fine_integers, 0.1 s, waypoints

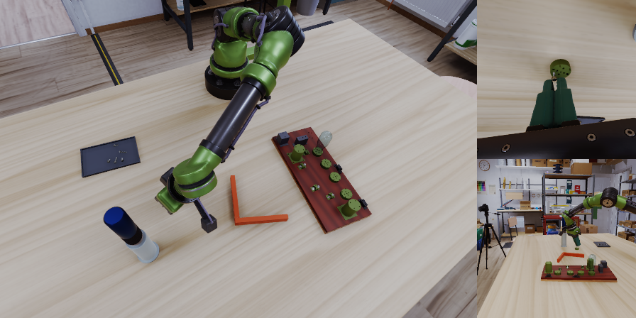R 341 -349 42, -39 -15 -91, 35 -94 1, 5. Camera 622 -380 588, -45 34 -83, 52 85 7
34073,-34896,4188,29449,5230,-6497,496

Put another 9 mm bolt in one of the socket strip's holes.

34280,-34554,4588,29499,5140,-6523,604
